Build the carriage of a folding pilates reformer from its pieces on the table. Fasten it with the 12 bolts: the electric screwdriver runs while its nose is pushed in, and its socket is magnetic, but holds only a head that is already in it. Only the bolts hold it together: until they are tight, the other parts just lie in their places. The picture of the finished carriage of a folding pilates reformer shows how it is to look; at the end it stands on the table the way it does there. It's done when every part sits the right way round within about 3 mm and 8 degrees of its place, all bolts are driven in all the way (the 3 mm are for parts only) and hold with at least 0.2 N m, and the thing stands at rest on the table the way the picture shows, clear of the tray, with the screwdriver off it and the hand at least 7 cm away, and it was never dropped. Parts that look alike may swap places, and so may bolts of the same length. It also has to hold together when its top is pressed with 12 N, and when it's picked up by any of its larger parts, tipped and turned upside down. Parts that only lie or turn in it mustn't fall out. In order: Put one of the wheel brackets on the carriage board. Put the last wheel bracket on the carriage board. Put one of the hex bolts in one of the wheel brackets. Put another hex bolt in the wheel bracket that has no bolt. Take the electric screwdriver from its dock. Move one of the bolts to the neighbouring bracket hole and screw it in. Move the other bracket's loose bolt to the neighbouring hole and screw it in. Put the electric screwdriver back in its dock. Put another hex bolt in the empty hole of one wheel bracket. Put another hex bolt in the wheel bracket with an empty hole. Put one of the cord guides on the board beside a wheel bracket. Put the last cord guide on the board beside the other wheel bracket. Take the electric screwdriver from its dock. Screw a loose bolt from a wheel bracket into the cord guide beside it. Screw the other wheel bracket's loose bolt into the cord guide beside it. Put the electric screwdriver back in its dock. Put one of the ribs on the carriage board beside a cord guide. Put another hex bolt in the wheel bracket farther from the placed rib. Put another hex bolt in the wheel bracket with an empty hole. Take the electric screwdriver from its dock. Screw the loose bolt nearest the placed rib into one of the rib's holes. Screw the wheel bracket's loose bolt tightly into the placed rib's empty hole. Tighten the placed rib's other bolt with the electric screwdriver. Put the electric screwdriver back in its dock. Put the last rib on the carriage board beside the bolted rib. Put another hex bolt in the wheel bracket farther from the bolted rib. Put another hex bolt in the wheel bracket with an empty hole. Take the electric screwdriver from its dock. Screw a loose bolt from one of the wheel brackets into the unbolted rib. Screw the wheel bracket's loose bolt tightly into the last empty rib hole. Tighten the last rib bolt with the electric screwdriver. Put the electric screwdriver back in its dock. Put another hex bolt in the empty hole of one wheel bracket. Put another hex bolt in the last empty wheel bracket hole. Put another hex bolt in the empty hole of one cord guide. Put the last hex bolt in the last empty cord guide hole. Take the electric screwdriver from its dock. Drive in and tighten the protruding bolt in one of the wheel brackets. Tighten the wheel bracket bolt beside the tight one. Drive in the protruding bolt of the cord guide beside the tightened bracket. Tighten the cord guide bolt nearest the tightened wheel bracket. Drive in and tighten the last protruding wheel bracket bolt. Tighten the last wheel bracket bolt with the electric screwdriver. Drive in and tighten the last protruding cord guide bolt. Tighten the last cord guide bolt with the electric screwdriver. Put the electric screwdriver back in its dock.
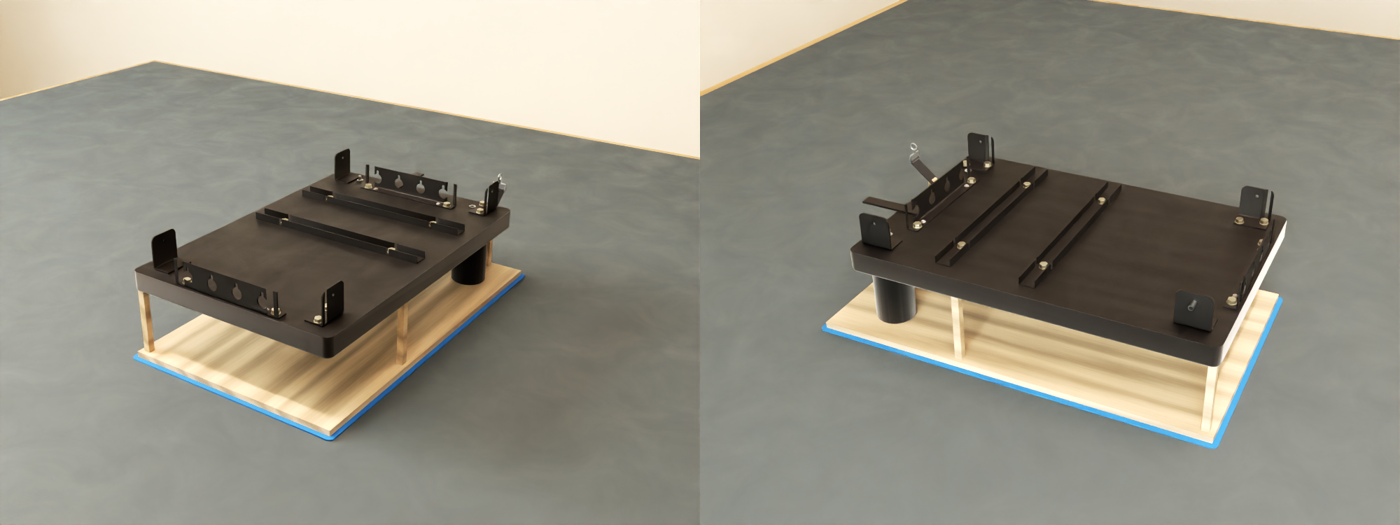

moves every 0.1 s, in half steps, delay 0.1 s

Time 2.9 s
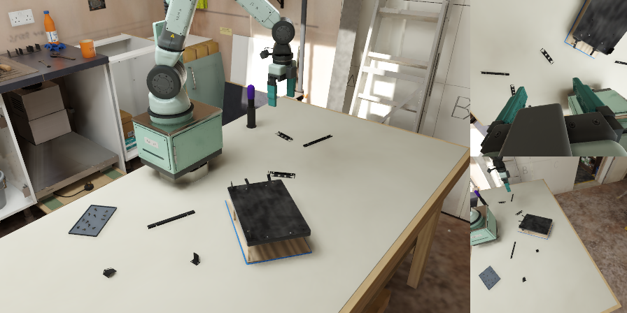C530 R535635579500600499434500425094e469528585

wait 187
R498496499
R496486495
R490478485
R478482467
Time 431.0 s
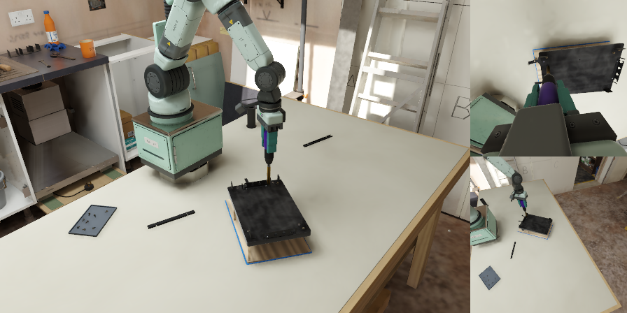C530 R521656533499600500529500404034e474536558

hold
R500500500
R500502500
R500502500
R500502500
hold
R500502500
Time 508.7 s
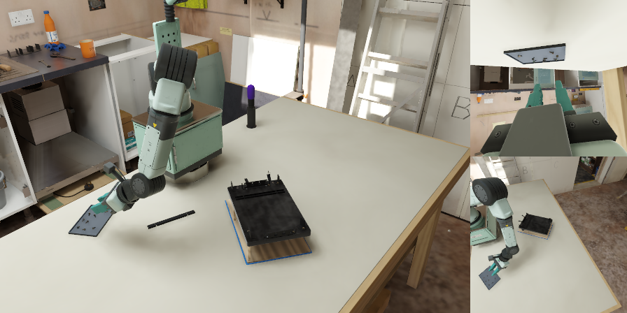C530 R384689506416547527474508404028e465590503

R446550497492490526500
R468552496494492515500
R487546495
R495534497
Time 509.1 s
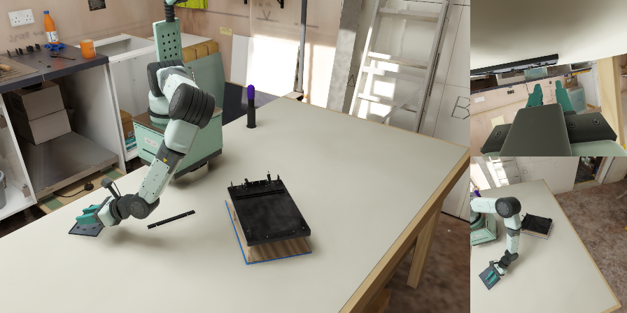C530 R374699506408534520479500402028e469610501

R498520499
hold
hold
hold
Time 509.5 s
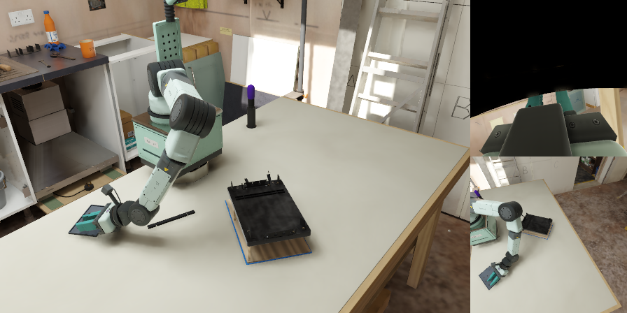C530 R373702505408534519480500402028e468612501

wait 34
R500500500500500500484
R500502500500502500500
R501506498
R501508498500502500500
R500508500
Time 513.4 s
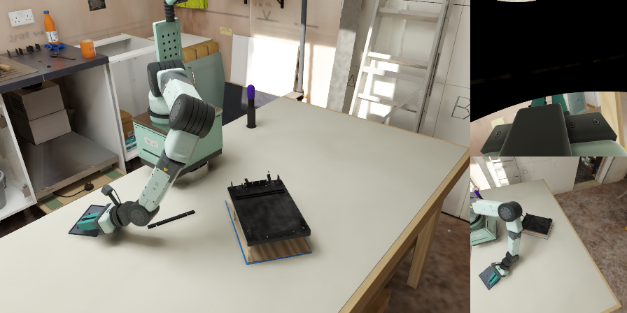C530 R374703505408534520478500402012e468612500

R500508500
R500508500
R500506500
R500504500
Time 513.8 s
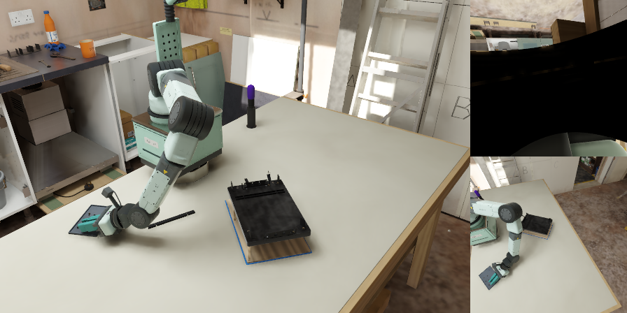C530 R374705505408534520478500402012e467614500

R500504500
hold
hold
hold
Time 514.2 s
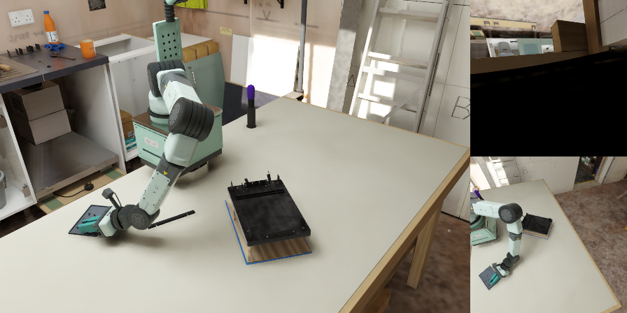C530 R374706505408534520478500402012e467614500

hold
hold
Re510508503
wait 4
R500500500500500500488
hold
hold
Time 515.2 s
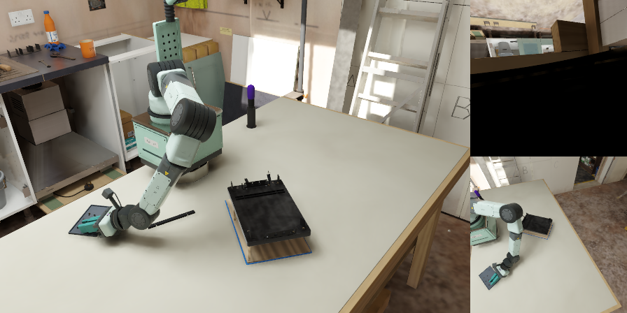C530 R374705505408534520478500402012e468615501

hold
hold
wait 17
R500494500
R502476501
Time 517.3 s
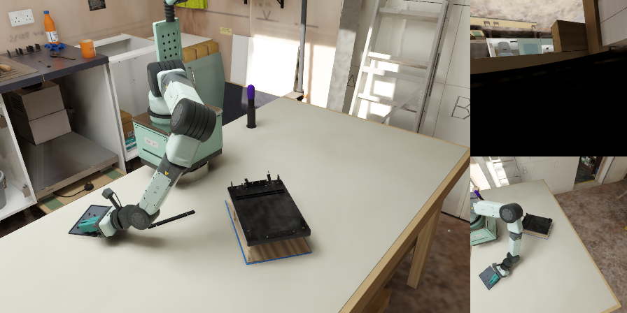C530 R374705505408534520478500402006e469615501

R514458499
R539446497
R563446494
R586452491502500501500
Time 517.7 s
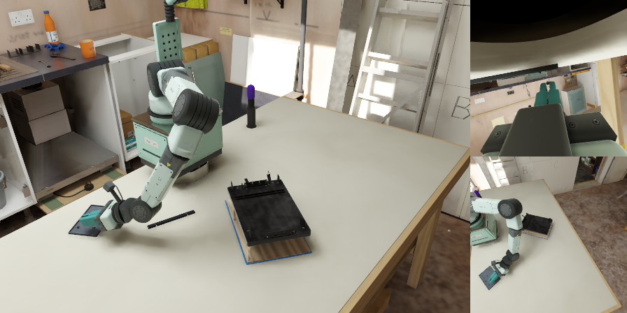C530 R379697505408535520479500402006e473604503

R601460488
R607466485
R606472484
R608474483503500499500
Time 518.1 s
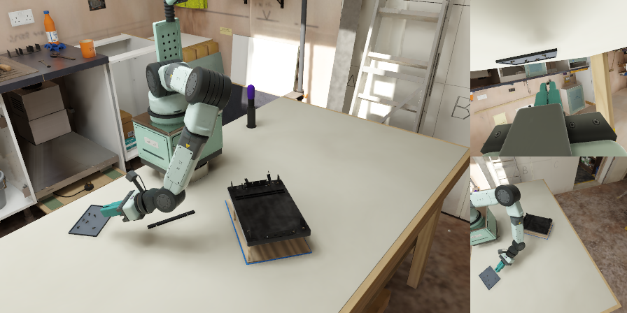C530 R400688503408534520479500402006e482592510

R608476483502500497500
R608478481500500491500
R609480479497500485500
R611482478497500477500
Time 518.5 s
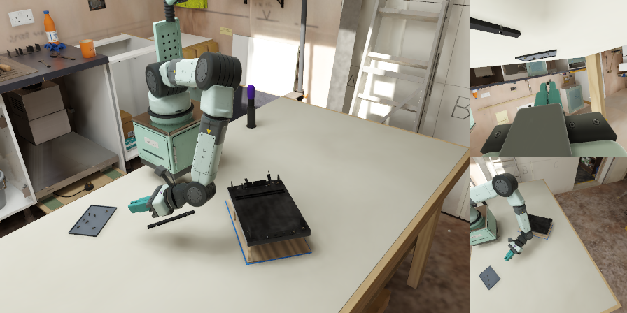C530 R422683499410538520479502402006e487584516

R610484480495500472500
R612486481495500465500
R609488482493500464500
R607490482491500463500
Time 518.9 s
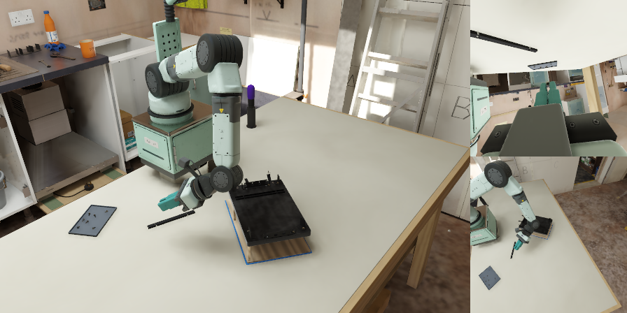C530 R449679495422560517480503402006e486572522

R605490486492500461500
R602490487492500461500
R599490487492500461500
R600492490492500461500
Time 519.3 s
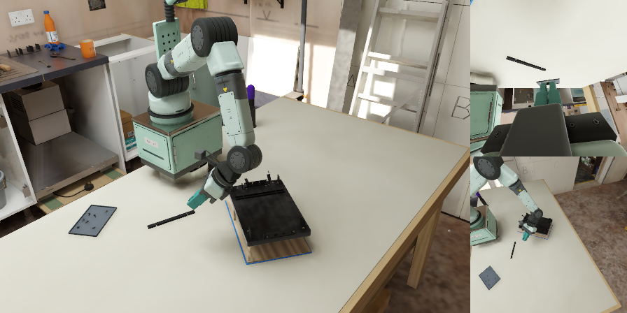C530 R470677492441580513481503402006e483564525

R599492492492500461500
R601492493491500463500
R603490492490500462500
R606492496491500460500
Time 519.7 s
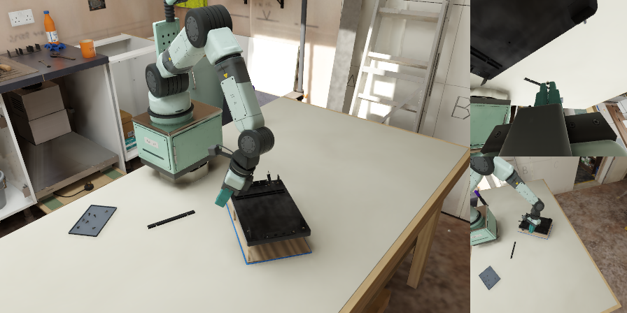C530 R489676491462592509482502402006e480558528

R607494499492500461500
R615494501492500461500
R616496502491498463500
R613500504491500467500
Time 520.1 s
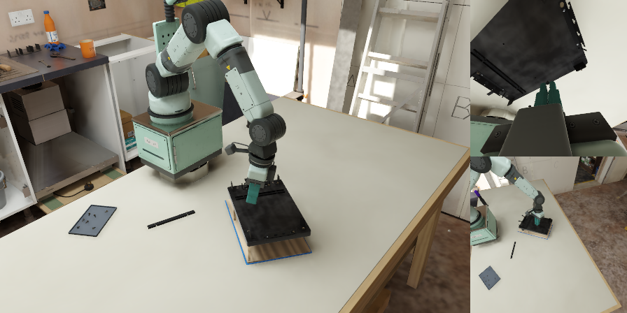C530 R512674491488599503483501401006e479557529

R607506506494500471500
R591514506495500476500
R568524502496500484500
R543530501497500489500
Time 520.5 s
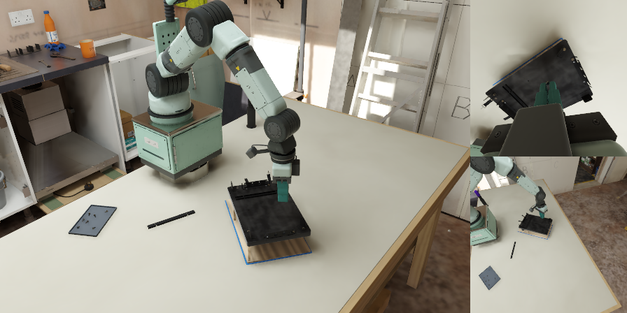C530 R533676493507600499483500401006e483561528

R521530500
R506516501499500497500
hold
hold
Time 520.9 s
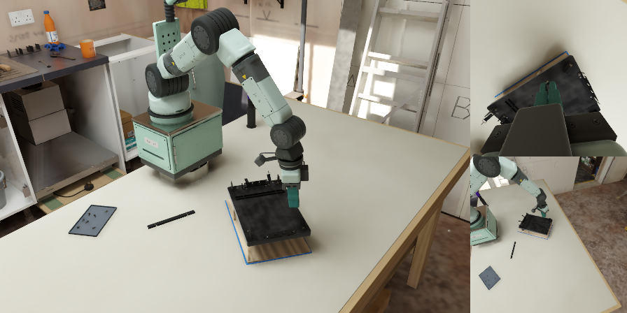C530 R537681493511599498483500401006e485563527

hold
Re504498505
hold
hold
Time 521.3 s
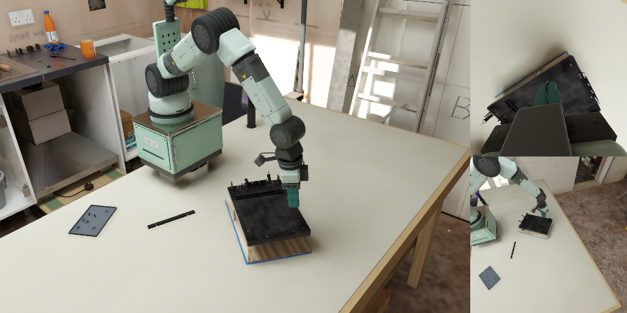C530 R537681493511599498483500401006e485563528

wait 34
R498500492
R496502479
R492504466
R491504456
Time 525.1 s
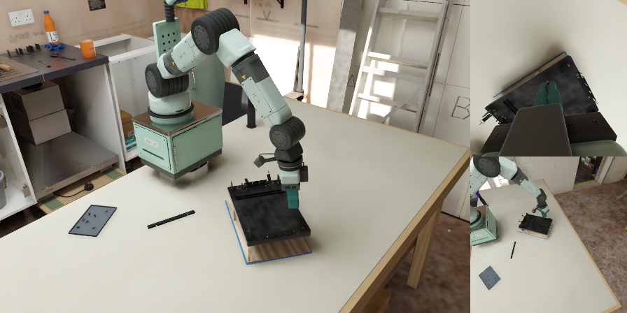C530 R536681490511599498483500401006e484565526

R491512456
R495526465
R499532477
R501530489
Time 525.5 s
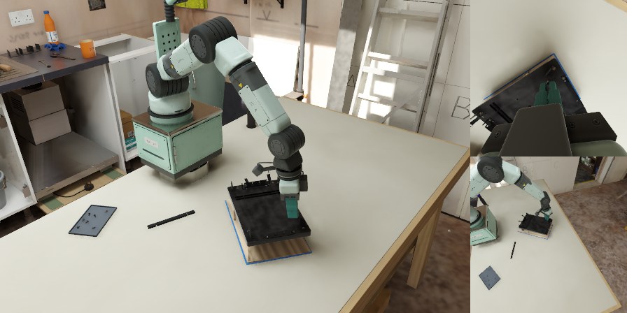C530 R535684482511599498483500401006e484571521

R504522498
R502512501
R500506500
R500504500
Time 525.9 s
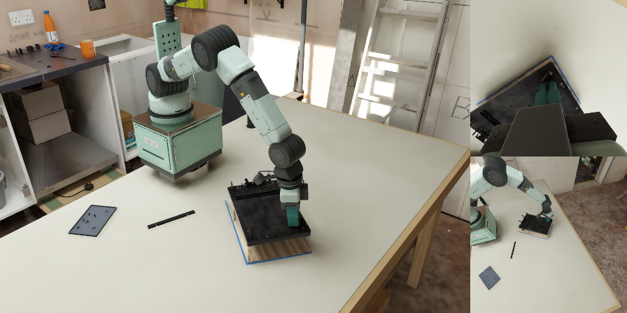C530 R535688481511599498483500401006e485573520

R500504500
hold
R500502500
hold
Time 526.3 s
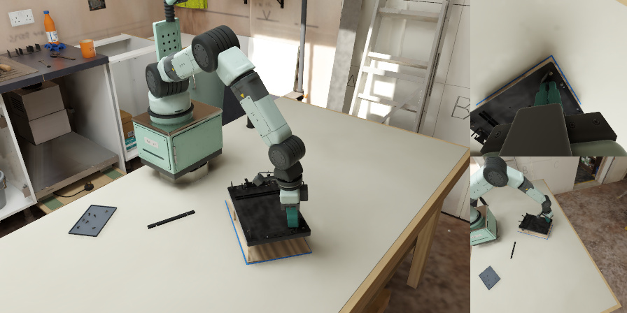C530 R535689481511599498483500401006e485573520

hold
hold
hold
hold
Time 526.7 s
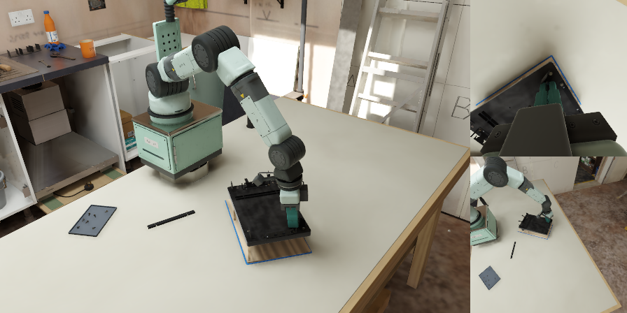C530 R535689481511599498483500401006e485573520

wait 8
R501502503
hold
R502502504
R502502504
hold
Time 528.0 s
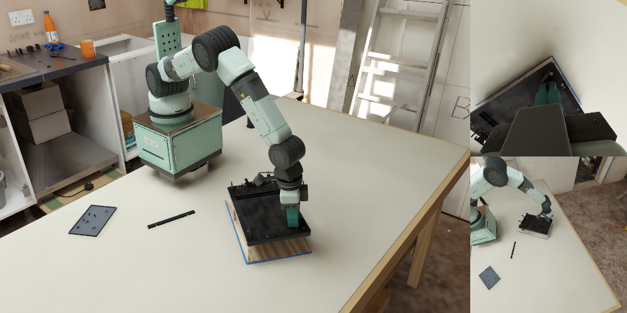C530 R536689482511599498483500401006e485573520

R503502502
R503502502
R503502502
R503500502
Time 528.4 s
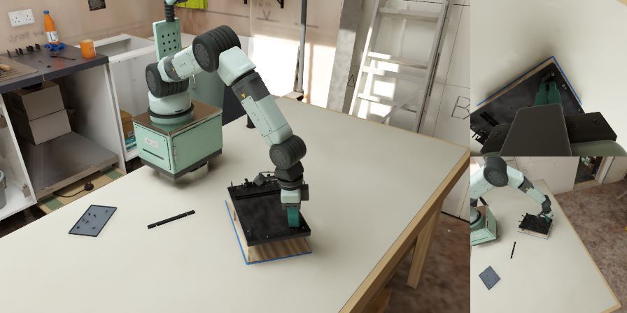C530 R536689482511599498483500401006e486573520

hold
hold
R500500500
R500502500
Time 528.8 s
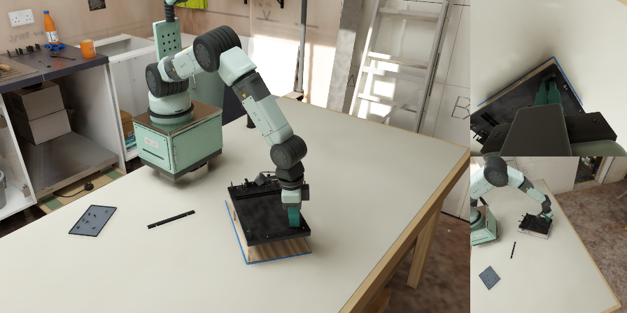C530 R536689482511599498483500401006e486573521

R500504500
R500506500
hold
R500502500
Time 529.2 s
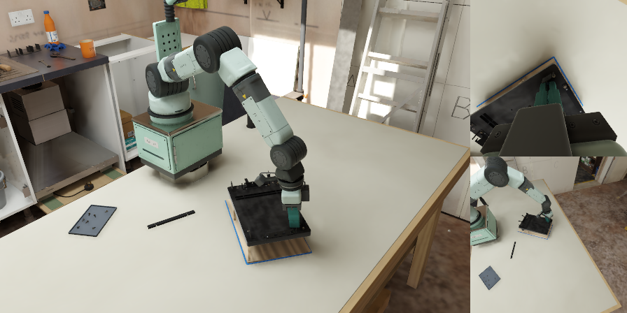C530 R536690482511599498483500401006e486574520

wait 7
R500502500500500500514
R500502500500500500506
hold
hold
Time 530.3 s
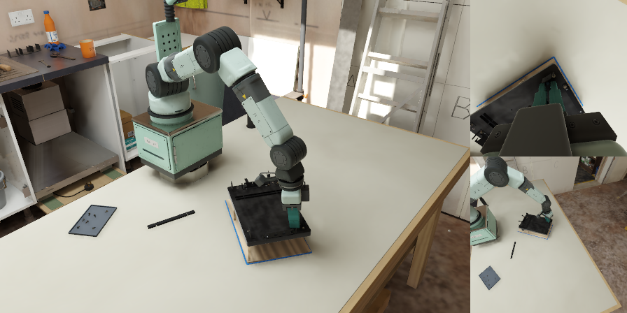C530 R536690482511599498483500401018e486574520

hold
R500498500
R500494500
R500490500
R497484501
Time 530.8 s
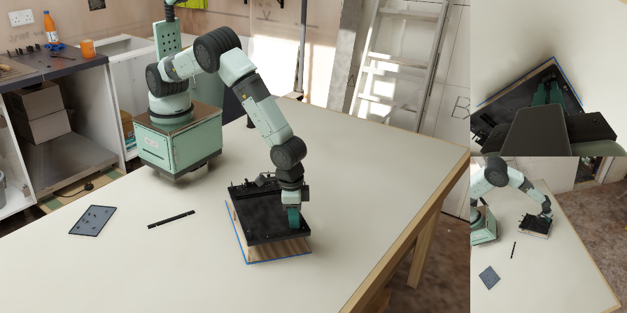C530 R536690482511599498483500401012e486573521

R497478501
R497476501500500500518
R497478501
R497484501
